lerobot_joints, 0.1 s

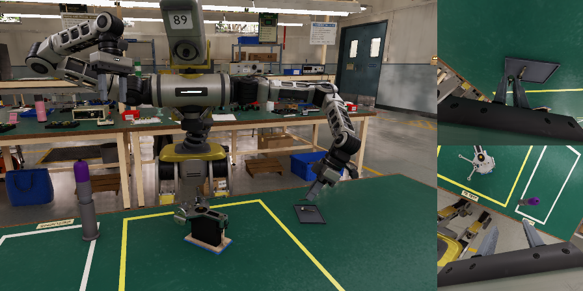R joints 143 64 -99 128 -60 100 17, 306 -230 1138, 24 1 -97, 72 -67 18, 52. L joints 73 82 -98 93 -63 68 74, 348 378 808, -10 -46 -88, 96 -27 3, 13. Torso joints 380. Base. Camera 1174 -16 1234, -95 10 -28, 11 99 -1
{"right_j1.pos": 143.2, "right_j2.pos": 63.8, "right_j3.pos": -99.0, "right_j4.pos": 128.1, "right_j5.pos": -60.2, "right_j6.pos": 99.7, "right_j7.pos": 17.3, "right_grip.pos": 47, "left_j1.pos": 73.2, "left_j2.pos": 81.6, "left_j3.pos": -98.1, "left_j4.pos": 93.5, "left_j5.pos": -63.5, "left_j6.pos": 68.2, "left_j7.pos": 74.4, "left_grip.pos": 12, "t1.pos": 379.8, "forward.pos": 0.0, "left.pos": 0.0, "turn_left.pos": 0.0}

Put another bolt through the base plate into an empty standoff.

{"right_j1.pos": 143.2, "right_j2.pos": 63.8, "right_j3.pos": -99.0, "right_j4.pos": 128.1, "right_j5.pos": -60.2, "right_j6.pos": 99.7, "right_j7.pos": 17.3, "right_grip.pos": 47, "left_j1.pos": 75.0, "left_j2.pos": 82.4, "left_j3.pos": -95.1, "left_j4.pos": 96.7, "left_j5.pos": -62.5, "left_j6.pos": 69.9, "left_j7.pos": 66.5, "left_grip.pos": 8, "t1.pos": 379.8, "forward.pos": 0.0, "left.pos": 0.0, "turn_left.pos": 0.0}
